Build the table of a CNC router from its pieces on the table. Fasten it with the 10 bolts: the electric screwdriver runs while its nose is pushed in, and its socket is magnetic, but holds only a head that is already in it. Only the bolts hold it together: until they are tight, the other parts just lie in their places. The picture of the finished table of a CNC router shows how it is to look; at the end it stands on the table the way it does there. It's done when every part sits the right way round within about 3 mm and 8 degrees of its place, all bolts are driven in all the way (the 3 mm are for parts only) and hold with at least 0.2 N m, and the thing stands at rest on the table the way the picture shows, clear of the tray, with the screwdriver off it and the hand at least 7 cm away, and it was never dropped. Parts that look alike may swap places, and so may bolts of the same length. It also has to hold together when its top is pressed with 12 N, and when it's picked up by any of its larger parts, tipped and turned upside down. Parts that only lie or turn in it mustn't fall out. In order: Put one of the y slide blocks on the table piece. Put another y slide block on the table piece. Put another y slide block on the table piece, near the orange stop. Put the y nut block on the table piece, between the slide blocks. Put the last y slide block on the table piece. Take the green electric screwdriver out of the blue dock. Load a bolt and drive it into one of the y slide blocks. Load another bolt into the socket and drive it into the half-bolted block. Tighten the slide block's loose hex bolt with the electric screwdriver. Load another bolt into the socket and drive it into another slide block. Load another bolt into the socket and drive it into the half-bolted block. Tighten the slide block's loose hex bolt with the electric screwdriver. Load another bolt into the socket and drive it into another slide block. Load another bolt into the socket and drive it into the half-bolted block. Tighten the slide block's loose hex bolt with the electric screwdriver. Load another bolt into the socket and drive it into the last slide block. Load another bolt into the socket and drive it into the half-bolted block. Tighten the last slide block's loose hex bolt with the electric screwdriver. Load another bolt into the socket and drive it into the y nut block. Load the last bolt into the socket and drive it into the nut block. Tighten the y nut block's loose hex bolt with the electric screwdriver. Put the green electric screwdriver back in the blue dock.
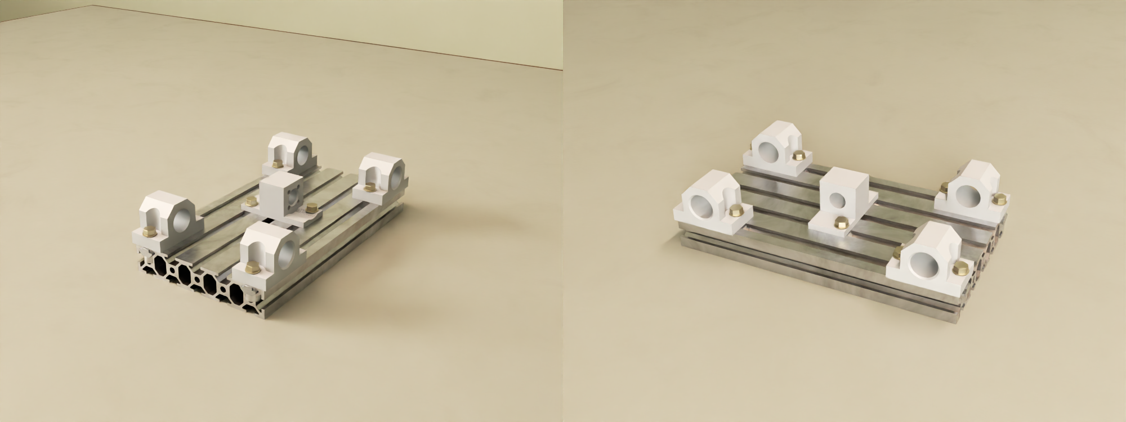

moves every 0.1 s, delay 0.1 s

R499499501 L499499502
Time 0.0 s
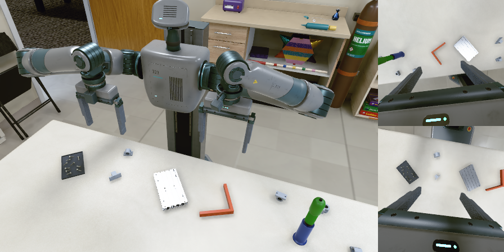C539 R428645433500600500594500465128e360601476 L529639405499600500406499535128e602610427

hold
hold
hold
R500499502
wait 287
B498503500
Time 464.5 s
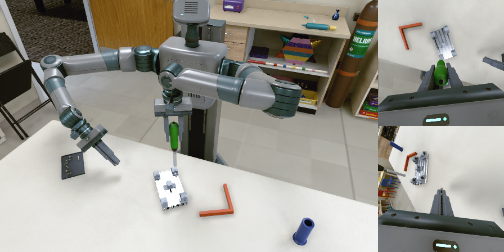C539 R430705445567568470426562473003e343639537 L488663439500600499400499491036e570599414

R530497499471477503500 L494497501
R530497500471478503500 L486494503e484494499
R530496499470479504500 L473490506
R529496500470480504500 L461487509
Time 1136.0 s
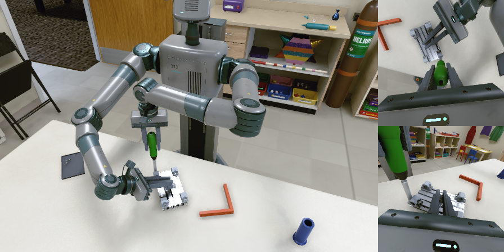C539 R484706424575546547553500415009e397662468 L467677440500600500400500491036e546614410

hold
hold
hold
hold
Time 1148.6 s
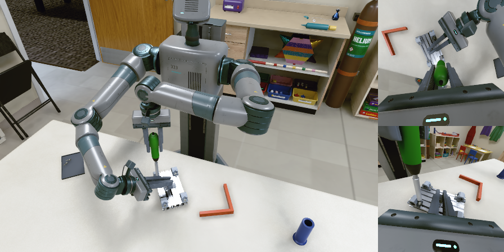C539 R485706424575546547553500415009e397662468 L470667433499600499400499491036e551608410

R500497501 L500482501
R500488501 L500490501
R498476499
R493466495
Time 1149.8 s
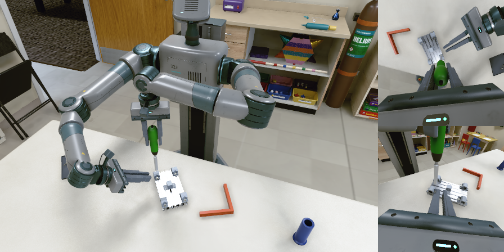C539 R455699425567562541549504413009e379649477 L469663433499600499400499491036e551605411

R431507528494503518500e456476538
R432508528494504518500
R432508528494504518500
R432507529493504518500
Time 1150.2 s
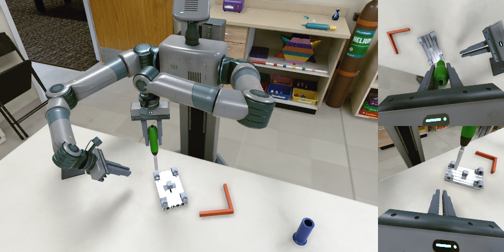C539 R436701433556575534545507411009e365642490 L469663433499600499400499491036e551606411

R432507529493504518500
R433507529493504518500e471482545
R433507530493504518500
R432506529493505518500
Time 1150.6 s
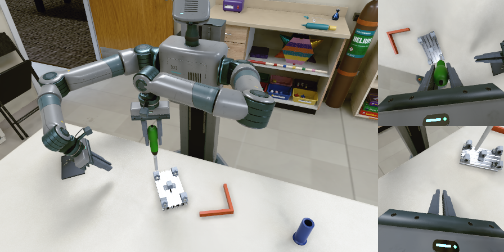C539 R414704441542587525539508408009e354636506 L469663433499600499400499491036e551606411

R432506529493505517500
R432505528492505517500
R433505528492505517500e482491549
R433505528492505517500
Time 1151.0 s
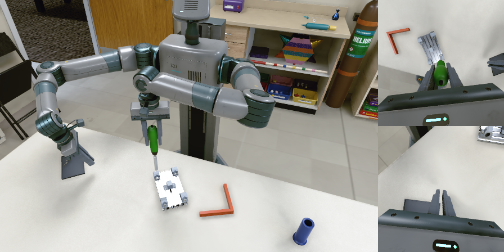C539 R389707451524596514532506405009e347633522 L469663433499600499400499491036e551606411

R432505527492505517500
R433505527492505516500
R440506524492505514500
R450508520493504512500
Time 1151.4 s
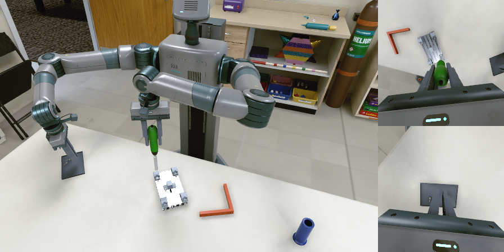C539 R370708459509599506526503404009e343632539 L469663433499600499400499491036e551606411

R467511514495503509500
R481514508
R492511504
hold
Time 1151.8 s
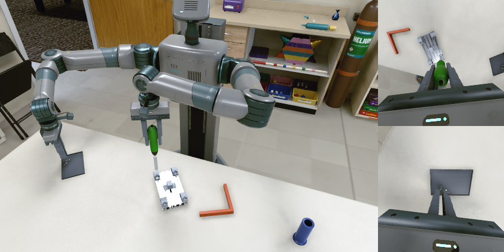C539 R359712463501600500523500403009e342633546 L469663433499600499400499491036e551606411

hold
hold
hold
hold
hold
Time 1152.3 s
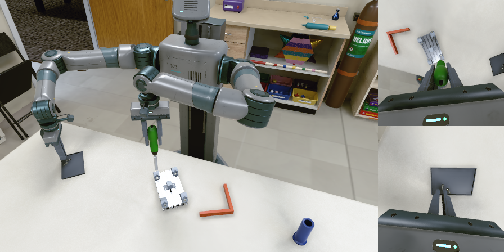C539 R358714463500600500523500403009e342633546 L469663433499600499400499491036e551606411

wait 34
R501499500
R502500500
R502501500500501500500
R503502501
R503502502500502500500
R504503502
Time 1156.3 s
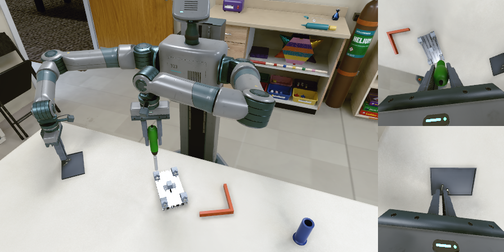C539 R359714463500600500522500402009e342633545 L469663433499600499400499491036e551606411

R504503502500502500500e500498497
R504504502
R504504502500502500500
R503505502
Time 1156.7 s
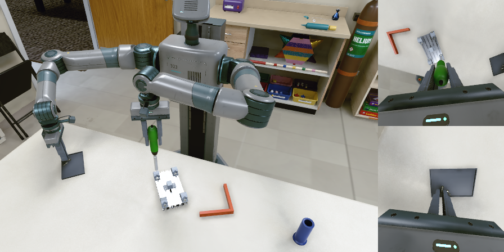C539 R360716463500600500520500402009e342633545 L469663433499600499400499491036e551606411

R502505502
R501505501
R501505500
R501504500
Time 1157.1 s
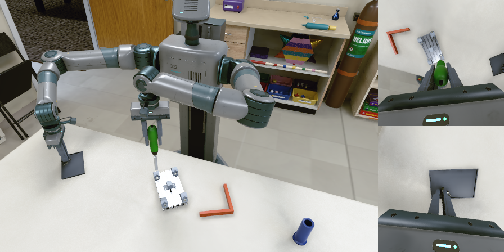C539 R360718464500600500519500402009e342634545 L469663433499600499400499491036e551606411

hold
hold
R501500501500500501491
hold
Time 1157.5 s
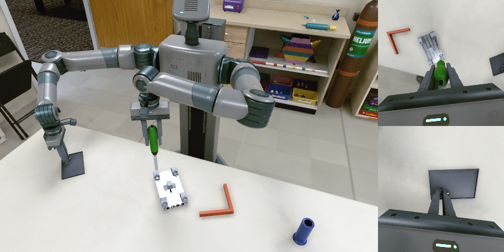C539 R360719464500600500519500402002e342634545 L469663433499600499400499491036e551606411

hold
hold
hold
hold
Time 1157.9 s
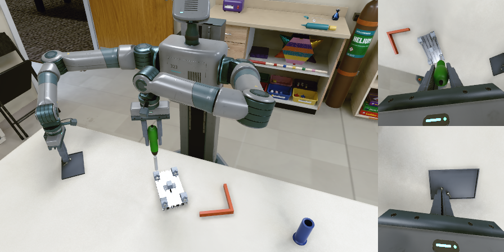C539 R360719464500600500519500402002e342634545 L469663433499600499400499491036e551606411

R501499500
hold
hold
hold
hold
hold
hold
hold
R501499501
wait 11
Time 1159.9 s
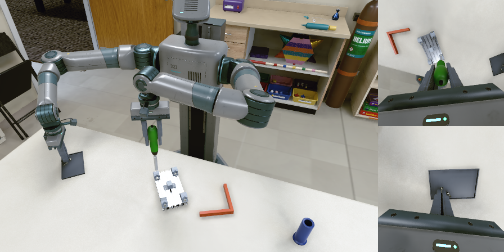C539 R360719464500600500519500402003e342634545 L469663433499600499400499491036e551606411

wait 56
R501498501
R501494500
R501487500
R506477499499501498500
R513469498498502496500
R526471496496505491500
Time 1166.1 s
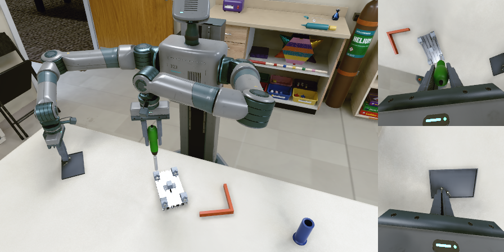C539 R361715463501600500518500402003e342633546 L469663433500600499400499491036e551606411

R539480492494507485500
R554489489492510479500
R565494487491512474500
R573495486490513470500e500509510
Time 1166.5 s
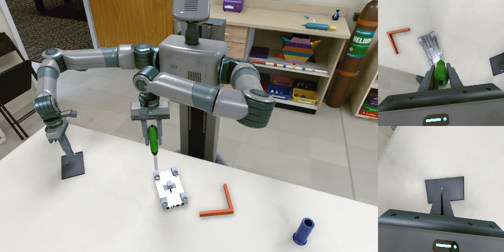C539 R376709460520598491508489401003e342633548 L469663433499600499400499491036e551606411

R577495486490514467500
R578495485491514466500
R579495485492513466500
R578493483493513465500
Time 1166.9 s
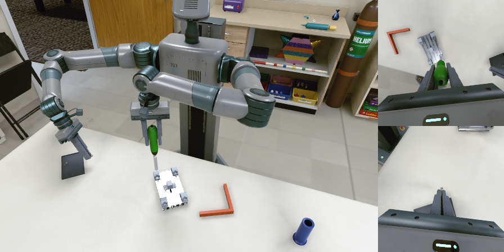C539 R397708456546586479490481402003e342637551 L469663433499600499400499491036e551605411

R578493484494512465500e502524495
R578492484495511464500 L499496502
R577492486496510464500 L494494505
R575492486497508464500 L486489510
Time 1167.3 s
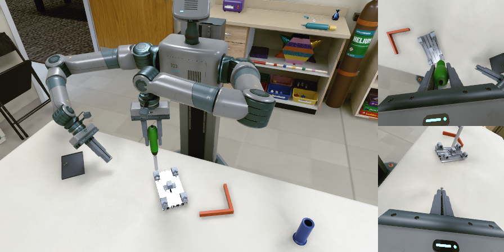C539 R425706450574558466469484406003e342646549 L469662433499600499400499491036e551606411

R571493485498507465500 L477484517
R563494486498506468500 L469480522
R553494488499505473500 L465477525
R540495491499504479500 L468484524
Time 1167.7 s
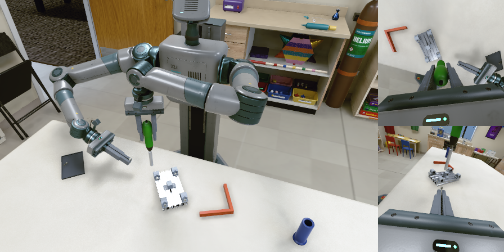C539 R444704446586532461461494408003e346662544 L461658438500600499400500491036e540602414

R529496494499503485500 L473494521
R518497497 L483504515
L491510508
R505498500500500498500 L497509504
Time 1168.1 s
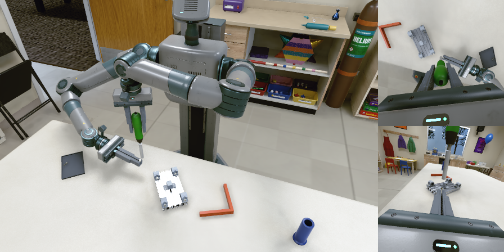C539 R452703444589517458457500410003e350671543 L453657444500600499400500491036e532601416

hold
hold
hold
L501499501
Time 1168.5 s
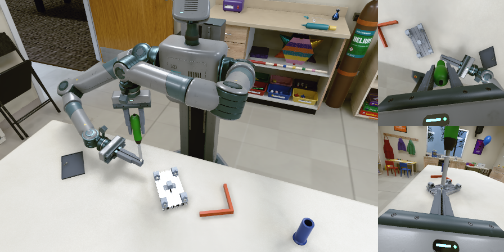C539 R453703444589516458458501409003e350671543 L452659444499600499400499491036e532602416

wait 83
L502499501
L502503501
L502506501
L501508501
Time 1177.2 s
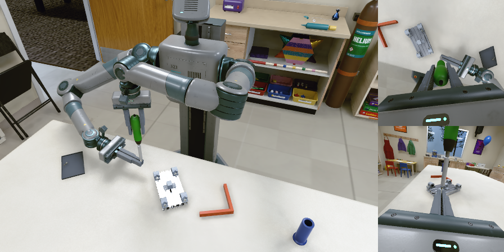C539 R453703444589516458458501409003e350671543 L452661444499600499400499491036e532603415

L501509501
L501510501
L502510501
hold
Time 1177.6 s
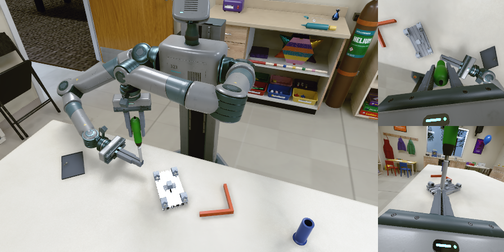C539 R453703444589517458457501410003e350671543 L452663444499600500400499491036e532605415

hold
L501502501
L500501501
hold
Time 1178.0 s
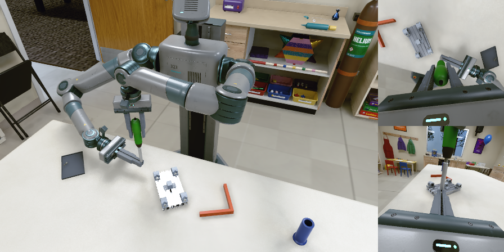C539 R453703444589517458457501410003e350671543 L452664444499600500400499491036e532605415

L500500502
L500499502
L501498502
L501497501
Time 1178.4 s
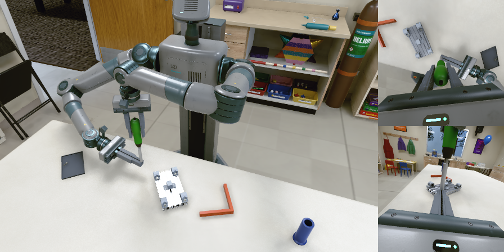C539 R453703444589517458458501409003e350671543 L452663445500600499400500491036e531605415

hold
R501498500
hold
hold
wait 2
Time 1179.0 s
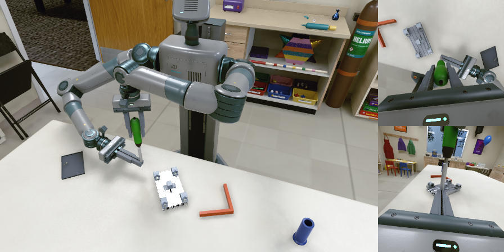C539 R453703444589516458458501409003e350671543 L452663445500600499400500491036e531604415

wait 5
L502497501
hold
L502496501
L501496501
L501495501
R501499501 L501498501
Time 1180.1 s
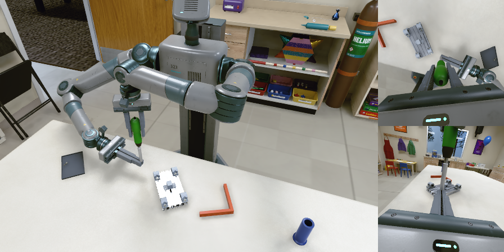C539 R453702444589516458458501409003e350671543 L452663445500600499400500491036e531604415

hold
hold
hold
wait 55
R501499500500500500514
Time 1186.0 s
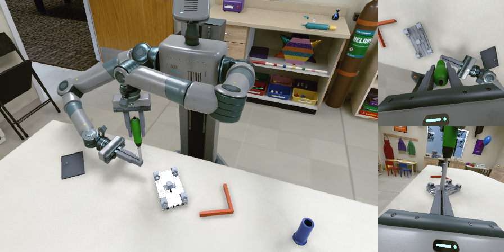C539 R453702444589516458458501409003e350671543 L452663445500600499400499491036e531604415

R501499500500500500513
hold
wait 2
L501494501
L501488501
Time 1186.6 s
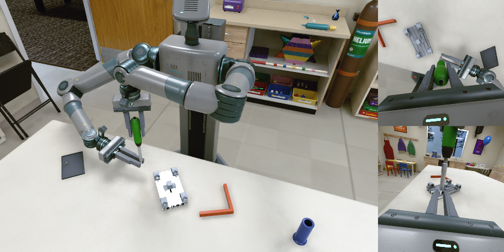C539 R453702444589516458458501409016e350671543 L452663445499600499400499491036e531604415

L502480500
R502499501500500500494 L503474499
R503499500500499501500 L510477496
R506498498500499503500 L520485491
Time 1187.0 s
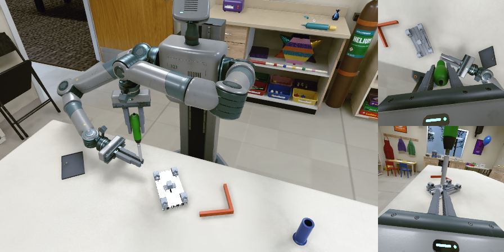C539 R453702444590516458458501409009e350671543 L452656444500600499400499491036e532601416

R511497495501497506500 L533496484
R517495493503495509500 L545505478
R523494490504493513500 L554511474
R529493487506490516500e502464443 L558515472
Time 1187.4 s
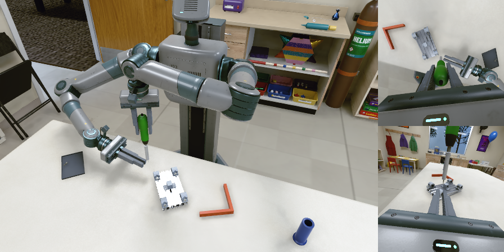C539 R457701442590524463462500408009e349666535 L464657438499600499400499491036e545603412

R531492486506489517500 L559516472e561517491
R530492486506489517500 L557515473
R525495488505491514500 L547518478
R519501491504493511500 L534524485
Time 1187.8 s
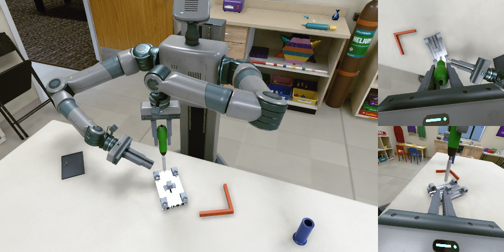C539 R467699437588541476473500404009e352654516 L482663429499600499400499491036e564608410

R512509495502495507500 L520526492
R506515498 L510523497
R502517500 L504516499
R501514501
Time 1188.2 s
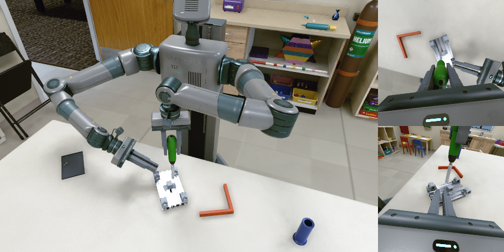C539 R469704436586547480477501403009e354652509 L487671427499600499400499491036e570614409

R501508501
hold
hold
hold
hold
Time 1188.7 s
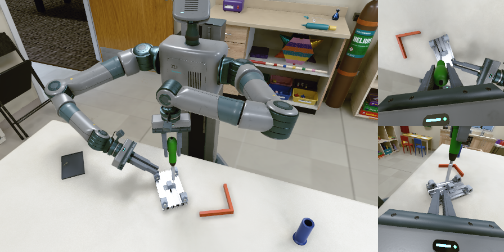C539 R469705436586547480477500403009e355654509 L487672427499600499400499491036e570615409

R500501501
L501498501
hold
hold
hold
hold
R501502501
R501503501
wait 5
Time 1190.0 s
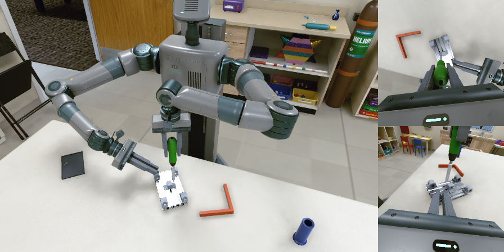C539 R470705436586546480477500403009e355654510 L487672427499600499400499491036e570615409

hold
Re501504500
hold
R500504501
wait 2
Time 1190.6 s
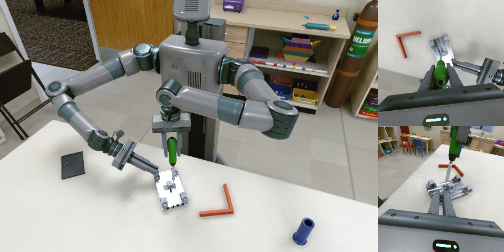C539 R470705436586546480478500403009e355655510 L487672427499600499400499491036e570615409

R500503501
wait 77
L501498500
L501499499
L501500499
